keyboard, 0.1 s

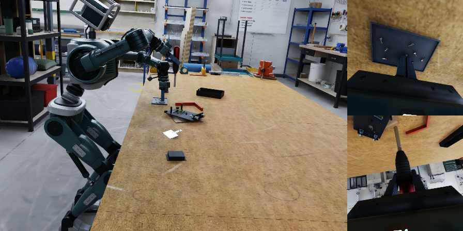R 35 224 1692, 79 60 15, -19 0 98, 34. L -38 496 1926, 3 100 0, -3 0 100, 2. Base. Camera 511, 2 30 95, 100 -6 0

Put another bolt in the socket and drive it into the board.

R> x34 L> r2 x2
